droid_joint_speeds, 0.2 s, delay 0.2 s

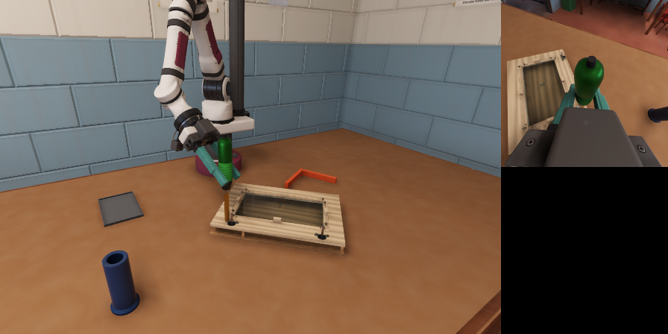R joints 46 23 131 -76 -52 47, 376 -148 156, 72 26 -65, 34 -94 0, 31. Camera 873 -397 426, -78 48 -40, 52 86 2

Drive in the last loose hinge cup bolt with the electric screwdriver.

[0.00, 0.00, 0.00, 0.00, 0.00, 0.00, 1.00]
